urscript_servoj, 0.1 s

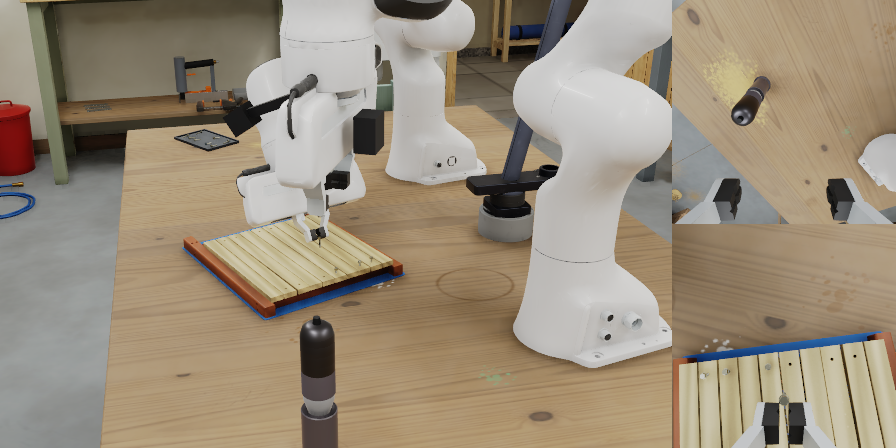R joints 27 29 29 127 55 17 -104, 380 123 93, -18 50 -85, 97 24 -6, 6. L joints -7 -23 -17 142 -8 61 -50, 438 542 330, 0 0 -100, -50 -86 0, 60. Camera 587 1299 625, -18 -90 -40, -98 21 -2
servoj([0.4715, 0.4980, 0.4999, 2.2129, 0.9523, 0.3006, -1.8085]) # right
rq_move(236) # right
servoj([-0.1295, -0.4033, -0.3004, 2.4773, -0.1313, 1.0577, -0.8651]) # left
rq_move(65) # left

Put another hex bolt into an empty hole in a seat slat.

servoj([0.4649, 0.5816, 0.5306, 2.1512, 0.9346, 0.2763, -1.9282]) # right
rq_move(255) # right
servoj([-0.1294, -0.4032, -0.3011, 2.4773, -0.1304, 1.0577, -0.8659]) # left
